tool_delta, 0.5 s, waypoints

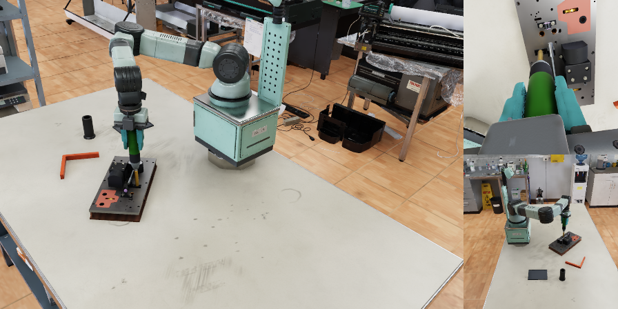R -275 724 1153, 0 100 1, -100 0 2, 35. Camera 933, 3 54 84, 100 -5 0

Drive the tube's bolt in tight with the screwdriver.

R500501500500500501491
